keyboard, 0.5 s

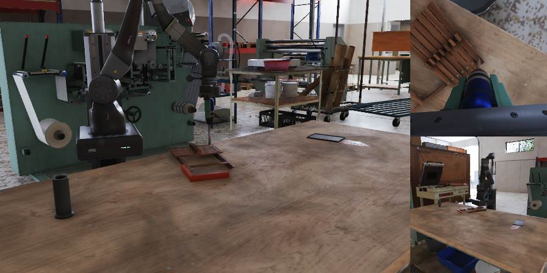R 15 266 1535, 0 100 0, 32 0 95, 36. Base. Camera 420, 0 23 97, 100 1 0

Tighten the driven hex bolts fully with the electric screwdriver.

> d1 r1 x10
